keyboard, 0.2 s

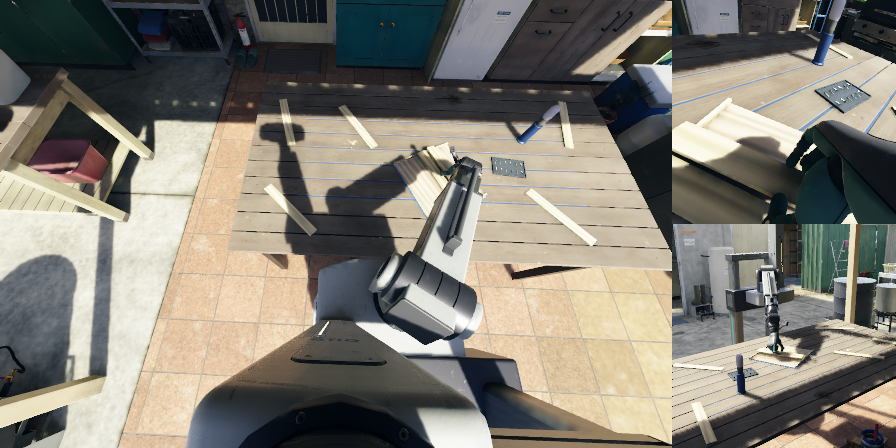R 502 856 584, -28 91 31, 91 15 39, 13, tips 16 24 104, 18 72 105, 7 32 70, -8 28 64, -17 31 57. Base. Camera 884, 0 93 36, 100 0 0

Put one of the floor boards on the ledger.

> f5 w1 x13
